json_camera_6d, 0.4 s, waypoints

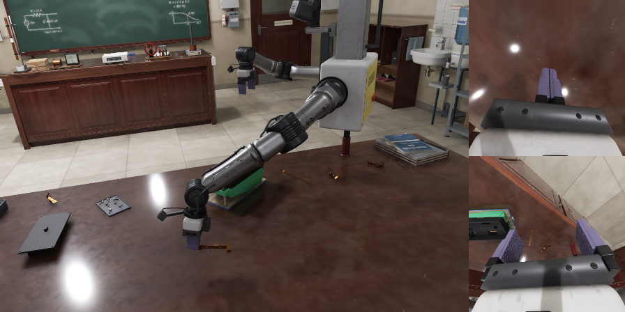R 65 -339 1803, 6 91 41, 47 -39 80, 94. L -129 278 1111, -9 96 26, 10 -25 96, 0. Base. Camera 779, -6 -91 -41
{"right": {"position": [0.065, -0.339, 1.803], "rotation": [-0.882, -0.140, 0.449, 0.466, -0.387, 0.795], "gripper": 0.094}, "left": {"position": [-0.129, 0.278, 1.111], "rotation": [-0.991, -0.113, 0.072, 0.099, -0.253, 0.962], "gripper": 0.000}, "base": [0.000, 0.000, 0.000]}

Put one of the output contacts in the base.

{"right": {"position": [0.065, -0.339, 1.803], "rotation": [-0.883, -0.142, 0.448, 0.466, -0.386, 0.796], "gripper": 0.094}, "left": {"position": [-0.129, 0.278, 1.112], "rotation": [-0.990, -0.112, 0.084, 0.110, -0.252, 0.961], "gripper": 0.000}, "base": [-0.058, 0.065, 0.232]}
